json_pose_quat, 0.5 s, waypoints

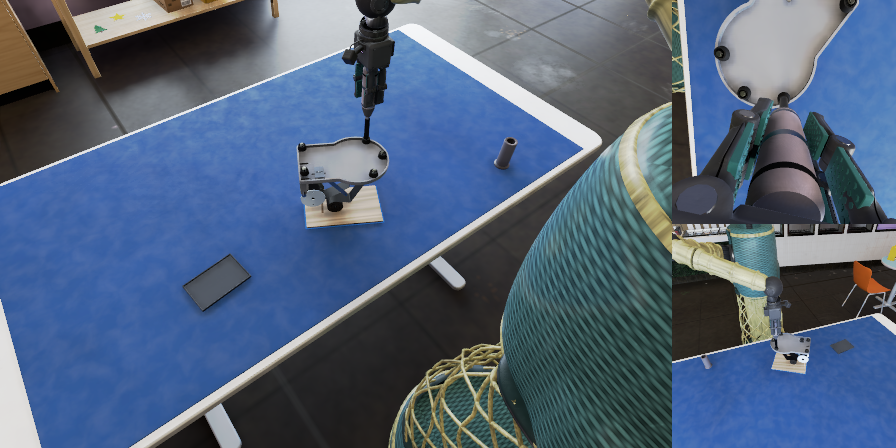R 728 79 344, -1 0 -100, 100 0 -1, 34. Base. Camera -41 544 981, 55 -27 -79, -44 -90 0
{"arm": {"position": [0.728, 0.079, 0.344], "rotation": [0.004, -0.706, -0.708, 0.002], "gripper": 0.034}, "base": [0.000, 0.000, 0.000]}

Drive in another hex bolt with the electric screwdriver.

{"arm": {"position": [0.739, 0.117, 0.393], "rotation": [0.004, -0.706, -0.708, -0.001], "gripper": 0.000}}
